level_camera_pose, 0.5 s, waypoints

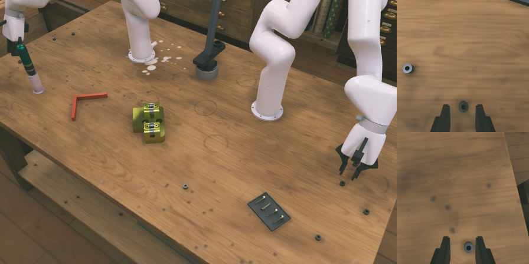R -814 866 1337, -27 91 -32, -74 1 67, 30. L 485 878 679, -24 91 -34, -82 -1 57, 30. Camera 947, 0 72 69, 100 -1 0
R297716584473591468426501567030 L621719420476591466418499557030

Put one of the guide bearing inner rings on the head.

R296729587472591468426501567030 L619729418476591465418500557030
